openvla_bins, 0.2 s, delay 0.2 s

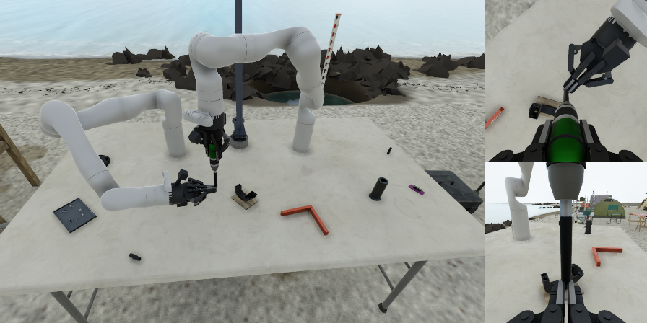R -120 102 865, 92 -7 38, 35 59 -73, 3. L -94 -32 770, -2 78 62, -87 -32 38, 30. Camera 741, 2 -78 -62

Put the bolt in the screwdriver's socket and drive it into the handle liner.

128 128 128 128 128 128 53 129 126 127 128 128 128 61
